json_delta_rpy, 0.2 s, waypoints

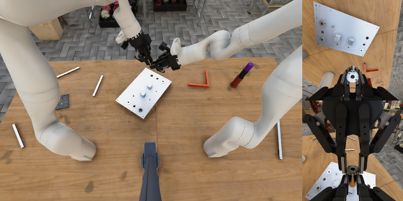R 427 -32 247, 25 78 -57, 95 -31 0, 16. L 437 -1 276, -13 -41 -90, 95 -31 0, 27. Camera -94 -2 808, 49 -1 -87, -2 -100 0

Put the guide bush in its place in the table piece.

{"right": {"position": {"x": 0.1, "y": 0.0, "z": 0.0}, "rotation": {"roll": 0.0, "pitch": -0.1, "yaw": 0.0}, "grip": 0.37}, "left": {"position": {"x": 0.0, "y": -0.2, "z": -0.2}, "grip": 0.00}}
